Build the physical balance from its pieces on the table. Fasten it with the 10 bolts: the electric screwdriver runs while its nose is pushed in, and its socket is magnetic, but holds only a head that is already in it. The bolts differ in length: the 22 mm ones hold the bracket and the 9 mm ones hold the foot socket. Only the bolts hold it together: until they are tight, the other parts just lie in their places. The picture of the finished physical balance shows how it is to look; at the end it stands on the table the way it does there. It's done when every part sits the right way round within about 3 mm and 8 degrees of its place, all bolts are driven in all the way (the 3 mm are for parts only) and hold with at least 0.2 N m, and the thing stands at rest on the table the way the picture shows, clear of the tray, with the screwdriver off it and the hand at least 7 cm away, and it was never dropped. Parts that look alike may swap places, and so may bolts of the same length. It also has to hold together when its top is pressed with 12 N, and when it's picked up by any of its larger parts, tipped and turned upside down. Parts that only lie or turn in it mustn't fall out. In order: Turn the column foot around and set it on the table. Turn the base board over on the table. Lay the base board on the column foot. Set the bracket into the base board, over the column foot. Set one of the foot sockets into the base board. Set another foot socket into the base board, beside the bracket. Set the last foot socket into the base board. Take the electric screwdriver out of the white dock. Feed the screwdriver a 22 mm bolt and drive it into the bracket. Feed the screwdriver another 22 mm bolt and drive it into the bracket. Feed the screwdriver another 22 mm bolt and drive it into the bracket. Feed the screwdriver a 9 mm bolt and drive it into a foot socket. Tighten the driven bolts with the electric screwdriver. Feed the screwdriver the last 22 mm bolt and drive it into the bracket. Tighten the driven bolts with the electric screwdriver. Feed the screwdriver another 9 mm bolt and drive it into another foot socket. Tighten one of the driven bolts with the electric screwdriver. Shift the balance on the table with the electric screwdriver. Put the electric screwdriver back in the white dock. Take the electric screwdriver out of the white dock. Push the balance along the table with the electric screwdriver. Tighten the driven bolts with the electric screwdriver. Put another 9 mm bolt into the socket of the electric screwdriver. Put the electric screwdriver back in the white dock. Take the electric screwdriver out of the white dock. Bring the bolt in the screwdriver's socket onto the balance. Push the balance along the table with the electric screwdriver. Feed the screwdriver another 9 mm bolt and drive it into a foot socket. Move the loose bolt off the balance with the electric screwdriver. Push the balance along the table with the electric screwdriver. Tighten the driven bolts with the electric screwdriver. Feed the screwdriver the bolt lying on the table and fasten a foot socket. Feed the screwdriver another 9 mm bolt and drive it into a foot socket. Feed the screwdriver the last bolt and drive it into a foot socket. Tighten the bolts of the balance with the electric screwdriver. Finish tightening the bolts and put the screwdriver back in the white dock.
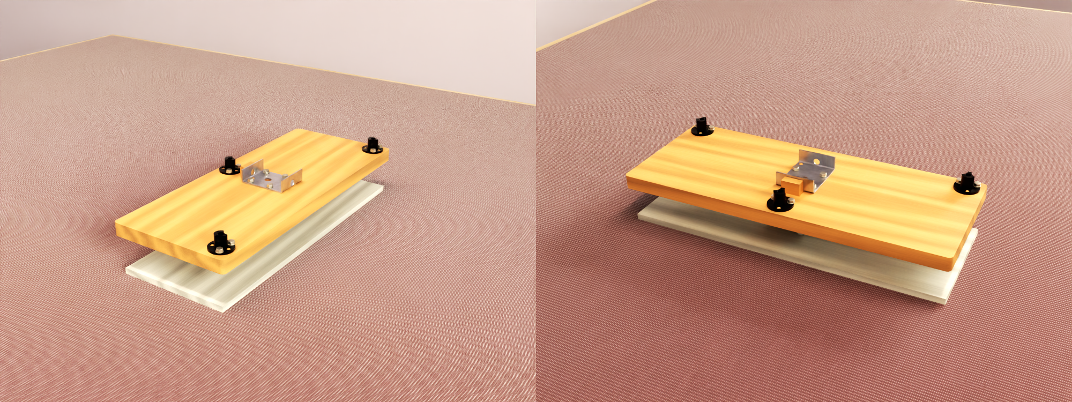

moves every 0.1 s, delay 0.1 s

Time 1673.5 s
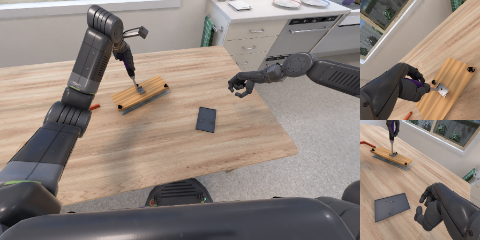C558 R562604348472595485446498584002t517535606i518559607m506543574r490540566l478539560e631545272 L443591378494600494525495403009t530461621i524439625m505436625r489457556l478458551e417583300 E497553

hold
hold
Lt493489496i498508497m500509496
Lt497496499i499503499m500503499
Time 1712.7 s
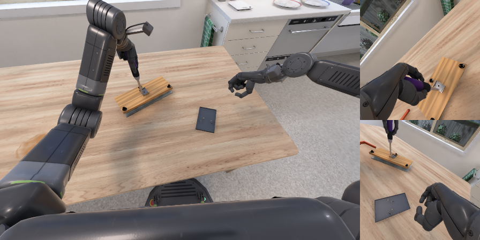C558 R559599348472595485447498585002t517535606i518559607m506543574r490540566l478539560e628541270 L448583373496600491517492402022t517472623i524436625m506434625r490457556l478458551e421581301 E497553

L499506498
L500504498
L500502499
hold
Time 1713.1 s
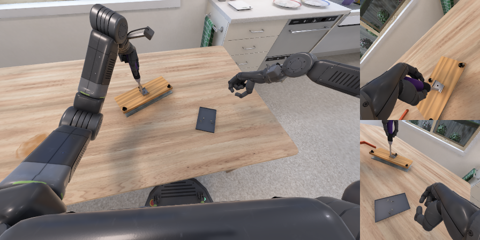C558 R559599348472595485447498585002t517535606i518559607m506543574r490540566l478539560e628541270 L448585372496600491518492402022t517472623i523436625m506434625r490457556l478458551e421583300 E497553

L499502499
hold
hold
hold
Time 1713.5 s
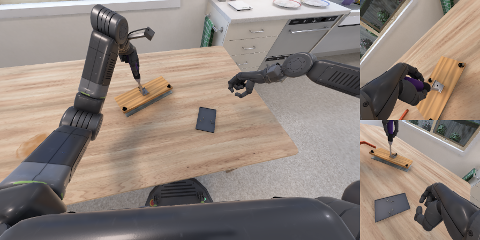C558 R560598346472595485447498585002t517535606i518559607m506543574r490540566l478539560e628540268 L449584371496600491517492402022t517472623i523436625m506434625r490457556l478458551e421582298 E497553

hold
L499503498t501472489i498512496m500513495
L499507498t501471488m500514494
L499510499i498513495
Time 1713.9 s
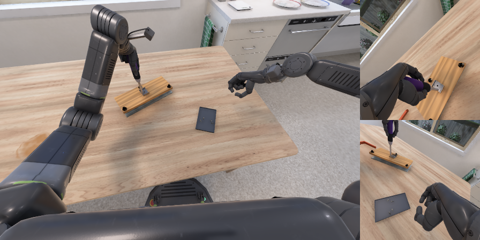C558 R560598346472595485447498585002t517535606i518559607m506543574r490540566l478539560e628540268 L449585370496600492517493402022t517472623i523436625m506434625r490457556l478458551e421583298 E497553

L499510499t501471488
L498509498
Li498513496
Lm500513495
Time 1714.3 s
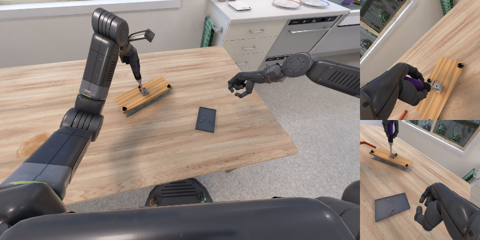C558 R559598346472595485447498585002t517535606i518559607m506543574r490540566l478539560e627540269 L449586371496600492517493402021t518472623i523436624m506435624r490457556l478458551e421584298 E497553

Lt501471489i498513496m500514495
L499509499m499515494
hold
hold
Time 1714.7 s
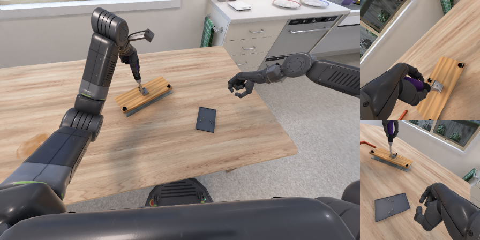C558 R559598346472595485447498585002t517535606i518559607m506543574r490540566l478539560e627540269 L448586371496600493517493402021t518472623i523436625m505435624r490457556l478458551e420583298 E497553

hold
L498510499m500513495
L498510499
hold
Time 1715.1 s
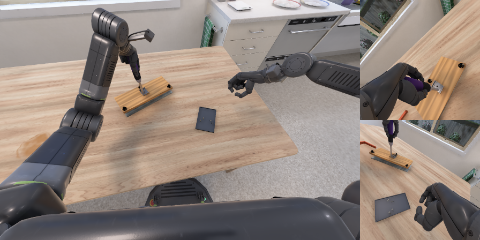C558 R559598346472595485447498585002t517535606i518559607m506543574r490540566l478539560e627540269 L449586371496600493517494402021t519472623i523436625m505435624r490457556l478458551e420584298 E497553

hold
hold
L500509499t498472489
Lt493473490
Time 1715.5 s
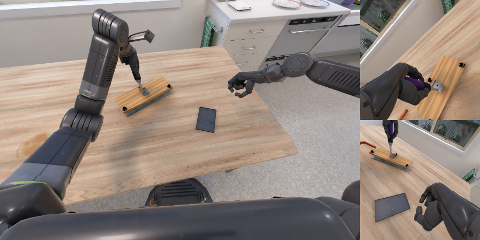C558 R559598346472595485447498585002t517535606i518559607m506543574r490540566l478539560e628540269 L449586371496600492518493402014t528465621i523437625m504436624r490458556l478458551e421584298 E497553

Lt487480492i499514495m501514494
L498507497t483486494i498516494m501518492
Li498515495m501518492
Lt482484493i498513495
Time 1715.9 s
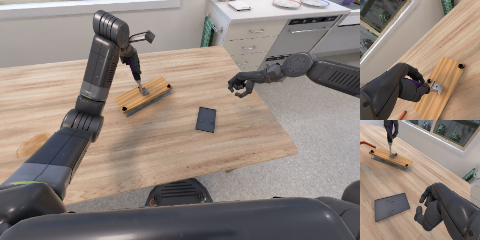C558 R559598346472595485447498585002t517535606i518559607m506543574r490540566l478539560e627540268 L449587371496600494518494402005t530459620i523441624m506437624r489457556l478458551e421584298 E497553

Lt481486494i498511496m500516493e506505499
L498504496t479487495i498510496
L498501497t478488495i499509496
L497500497t479489495
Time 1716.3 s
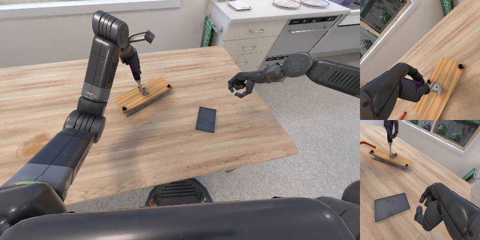C558 R559598346472595485447498585002t517535606i518559607m506543574r490540566l478539560e627540268 L449586371497600494517495402005t529460620i523442624m507437624r489457556l478458551e422585297 E497553

L497501497t479489495i499508497m498515493
Li499506498
L497502497
Lt480490496i499505499m500516493
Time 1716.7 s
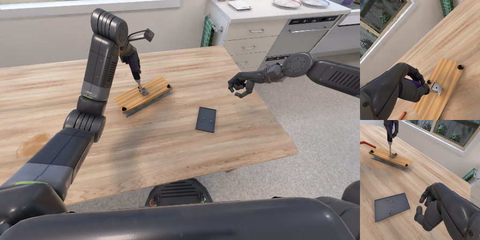C558 R559599348472595485447498585002t517535606i518559607m506543574r490540566l478539560e627541270 L449586373498600494517494402005t528460621i524443623m505437624r488457556l478458551e422586299 E497553

hold
Li499504499
Lt494495499i499502499m500509497r501500500
L497503497t499499500i500500499m499501500r500500499
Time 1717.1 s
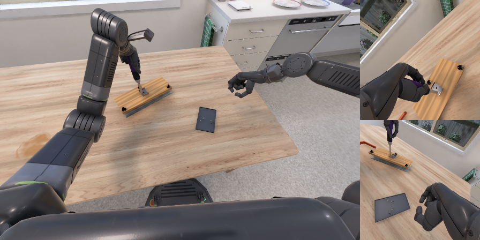C558 R559599348472595485447498585002t517535606i518559607m506543574r490540566l478539560e627541270 L449586373498600494517494402005t528461621i524444624m506437625r488457556l478458551e422586299 E497553

Lt500501500i500499500m499499500r500500499
Lt498502500i500499500m500499500r500500499
Lt498503500i500498500m500498499
Lt498503501i500498500m500498500
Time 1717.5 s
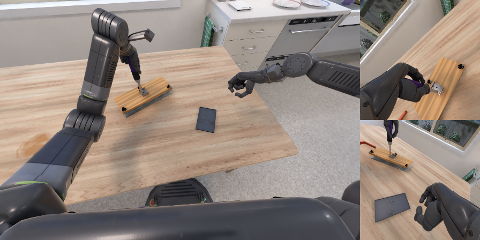C558 R560598346472595485447498585002t517535606i518559607m506543574r490540566l478539560e628540268 L449586371496600493517493402009t530462621i524441624m506435625r488457556l478458551e422584298 E497553

Lt493510502i500491501m500493500r501502502l500501501
Lt488514503i500488501r501502507l501502504
Lt485516503i500491501m501497500r501501507l501503504
Lt486512502r501501506l501501504
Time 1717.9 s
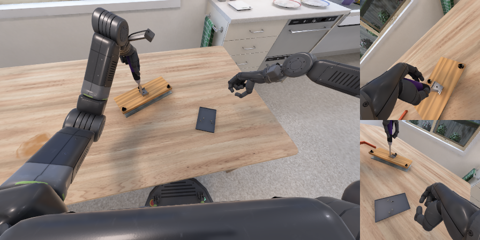C558 R559598346472595485447498585002t517535606i518559607m506543574r490540566l478539560e628540268 L449586371496600492518493402032t520477624i524430625m506428625r489459560l478460554e422584298 E497553

Lt488507500r501500506l500500503
Lt491503500r501500507l500500503
Lt495500500r501500508
Lt498498500
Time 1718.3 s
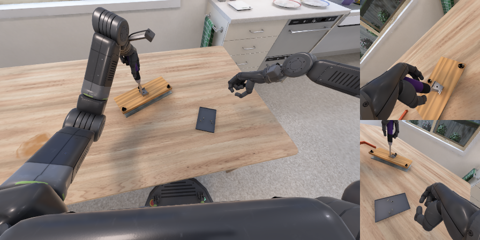C558 R560598346472595485447498585002t517535606i518559607m506543574r490540566l478539560e628540268 L449586371496600492518493402039t509484624i524429625m507429625r490460568l478460558e422584298 E497553

Lt501497500r501500503l501500501
Lt503496500r500500502
Lt504496500
Lt504496500r500500499
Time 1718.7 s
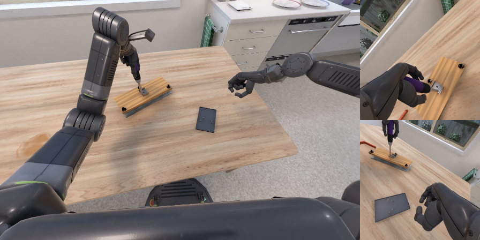C558 R560598346472595485447498585002t517535606i518559607m506543574r490540566l478539560e628540268 L449586371496600492518493402036t510481624i524429625m507429625r490460572l479461559e422584298 E497553

Lt503496500m500500501
Lt502497500r500500498
Lr500501497
Lt501499500r500500497
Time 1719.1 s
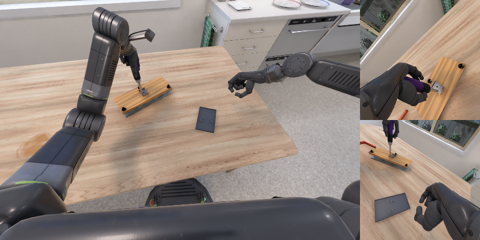C558 R559598346472595485447498585002t517535606i518559607m506543574r490540566l478539560e628540268 L449586371496600492518493402033t515477625i524429625m507429626r490460571l479460559e422584298 E497553

Lr500500497
Lr500499497
Lr500499497
Lr500499497
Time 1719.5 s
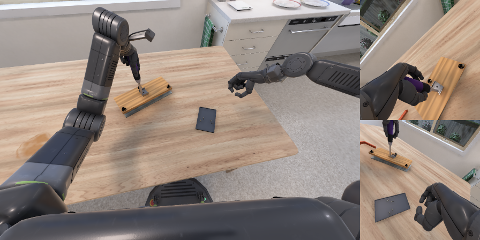C558 R559598346472595485447498585002t517535606i518559607m506543574r490540566l478539560e628540268 L449586371496600492518493402033t516477625i524429625m507429626r490460567l479460559e422584298 E497553

Lr499499498
hold
hold
Lt499500499r500499500
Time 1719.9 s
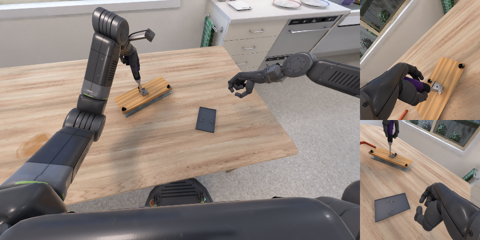C558 R560598346472595485447498585002t517535606i518559607m506543574r490540566l478539560e628540268 L449586371496600492518493402033t516477625i524429625m507429626r489460564l479460559e422584298 E497553

hold
Lr500499501
L499502498
L499501498
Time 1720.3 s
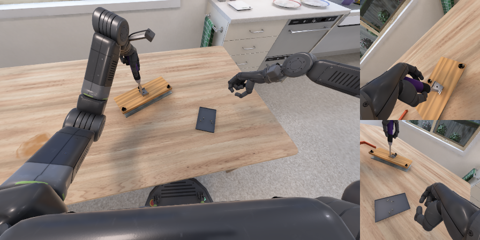C558 R560598346472595485447498585002t517535606i518559607m506543574r490540566l478539560e628540268 L449586371496600492518493402033t515477624i524429625m507429626r490459565l479460559e422584298 E497553

L497497497r501500501
L495494496t499499501
L494494496t499499501
L496495498r500501500
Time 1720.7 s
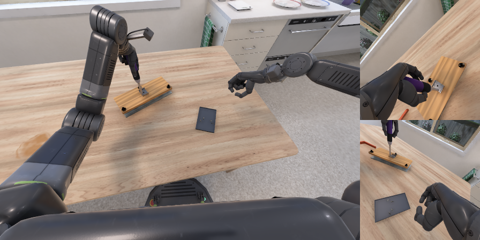C558 R559599348472595485447498585002t517535606i518559607m506543574r490540566l478539560e627541270 L447586372495599491518492402033t515477624i524429625m507429626r490459566l479460559e422585300 E497553

hold
L499499499
L499501500
L499502500
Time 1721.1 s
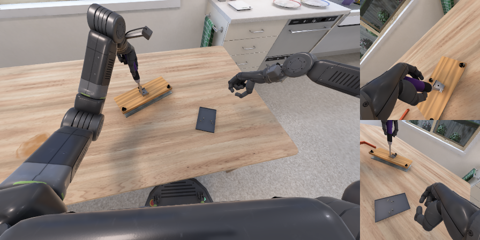C558 R559599348472595485447498585002t517535606i518559607m506543574r490540566l478539560e628541270 L447585372496600491517492402032t514477625i524429625m507429626r490460566l479460559e421584300 E497553

hold
hold
Lt500501500
hold
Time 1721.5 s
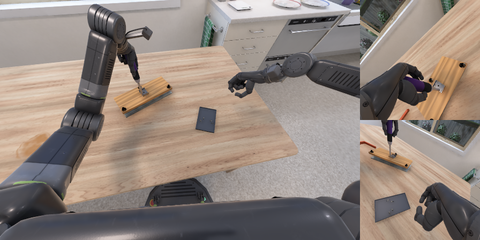C558 R560598346472595485447498585002t517535606i518559607m506543574r490540566l478539560e628540268 L447584370496600491517492402032t514477625i524429625m507429626r490460566l479460559e422583298 E497553

Lr499500500
hold
Lt501500499
hold
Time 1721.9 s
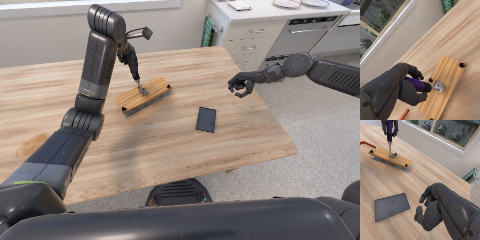C558 R560598346472595485447498585002t517535606i518559607m506543574r490540566l478539560e628540268 L447584370496600491517492402033t515477624i524429625m507429626r490460566l479460559e422583298 E497553

L499501499r501500500
Lm500501499
L499501498t500496500i499502500m500503499r500500499
Lt501491499i499504500m500505499r500500497l500500498
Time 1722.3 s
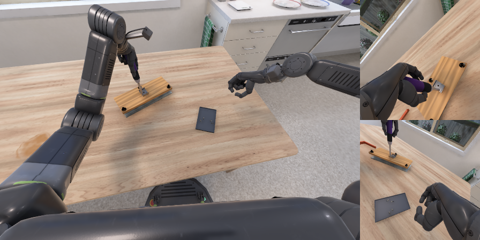C558 R560598346472595485447498585002t517535606i518559607m506543574r490540566l478539560e628540268 L447584370496600491517492402033t515477624i524429625m507430625r490460566l479460559e422583298 E497553

L499501498t501483496i499508498m499508497
Lt502478493i499510497m499510496r500500497l500500497
Lr500500497
Lt502478493i499509498m500510497r500500497l501499498
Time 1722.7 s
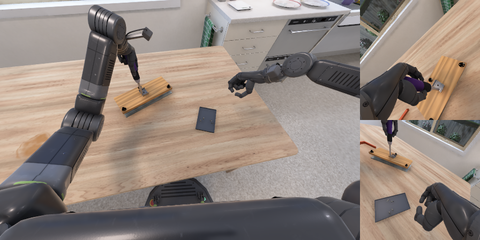C558 R560598346472595485447498585002t517535606i518559607m506543574r490540566l478539560e628540268 L447585370496600491517492402023t516473623i523434624m506434624r490460563l479460556e421584298 E497553

L499500499r500500497l501499498
Lt501478493r500500497l501499498
Ll500500498
Lr500499497l500500498
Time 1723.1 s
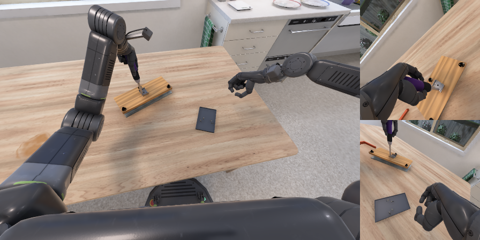C558 R560598346472595485447498585002t517535606i518559607m506543574r490540566l478539560e628540268 L447585370496600491517492402023t516472623i523434625m506434624r490460560l479459554e421584298 E497553

Ll500500498
Ll500499498
Lr500499498e508505500
hold
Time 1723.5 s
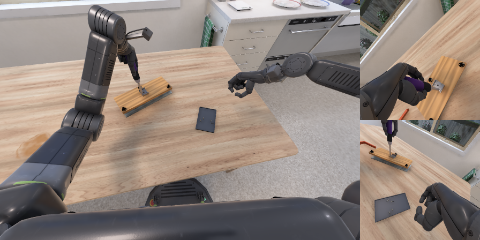C558 R560598346472595485447498585002t517535606i518559607m506543574r490540566l478539560e628540268 L447584370496600491517492402023t516472623i523434625m506434624r490459558l478459551e421584298 E497553

L497500497501500498500r500499499
L494500495502500497500r500499499
L490500493504500495500
L488500491505500493500r500499499
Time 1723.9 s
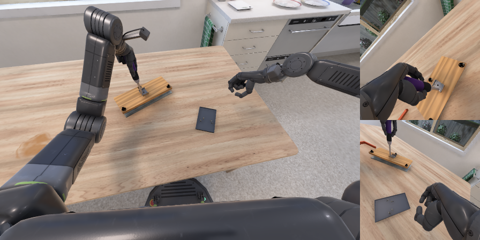C558 R562604348472595485446498584002t517535606i518559607m506543574r490540566l478539560e631545272 L449590371499600493518493402023t516472623i523434625m506434624r490459557l478458551e425592298 E497553

L487501490506500492500
L486501489506500491500r500499499
L487502489507500491500
L487503489507500491500
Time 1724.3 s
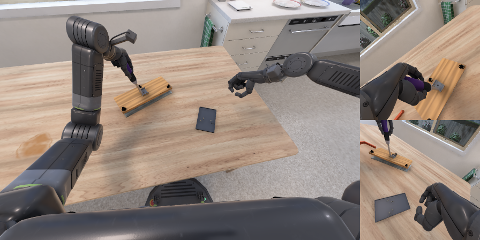C558 R562603348472595485446498584002t517535606i518559607m506543574r490540566l478539560e631545272 L444591367510599501518500402023t516472623i523434625m506434624r490458556l478458551e421598293 E497553

L487503489506500492500
L487503490506500491500
L488504491506500491500
L489503491506500492500
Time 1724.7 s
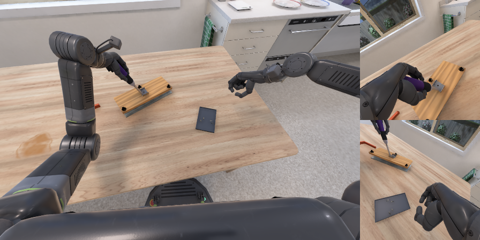C558 R562603349472595485446498584002t517535606i518559607m506543574r490540566l478539560e631545272 L440592364522597511518507402023t516472623i523434625m506434624r490458556l478458551e418605286 E497553

L492501493504500494500
L494497495503500497500
L496491497
L497484497
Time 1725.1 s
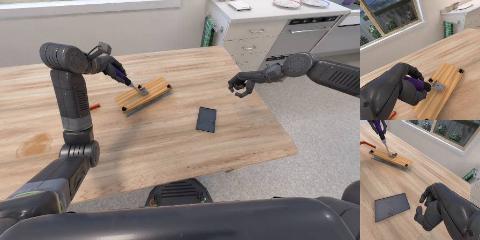C558 R562604349472595485446498584002t517535606i518559607m506543574r490540566l478539560e631545272 L438593362528595516519511402023t515472624i523434625m506434624r490458556l478458551e417609281 E497553

L498481498500500499500
L498483498
L498487498
L499493498
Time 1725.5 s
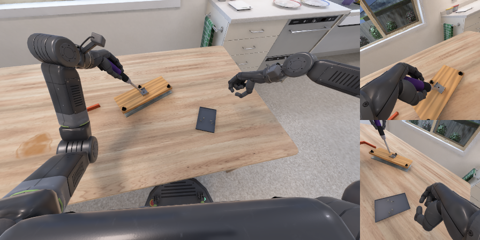C558 R562603348472595485446498584002t517535606i518559607m506543574r490540566l478539560e631545272 L437586362529594516519511402023t515472624i523434625m506434624r490458556l478458551e416606283 E497553

hold
hold
hold
hold
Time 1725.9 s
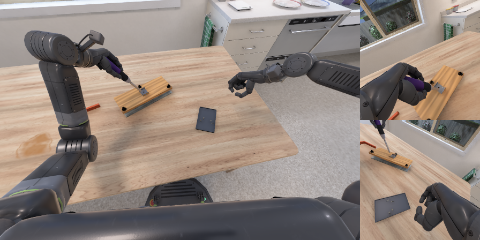C558 R562603348472595485446498584002t517535606i518559607m506543574r490540566l478539560e631545272 L437586361529594516519510402023t515472624i523434625m506434624r490458556l478458551e416606284 E497553

hold
hold
hold
hold
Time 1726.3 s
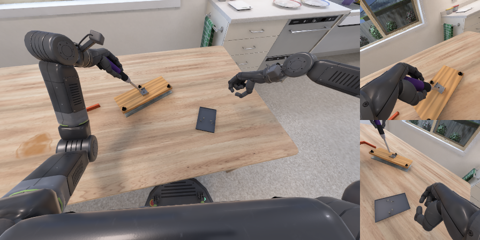C558 R562603348472595485446498584002t517535606i518559607m506543574r490540566l478539560e631545272 L437586361529594516519510402023t515472624i523434625m506434624r490458556l478458551e416606284 E497553

hold
hold
hold
hold
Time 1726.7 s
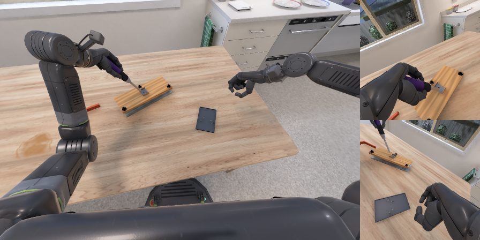C558 R562603348472595485446498584002t517535606i518559607m506543574r490540566l478539560e631545272 L437586361529594516519510402023t515472624i523434625m506434624r490458556l478458551e416606284 E497553

hold
hold
hold
hold
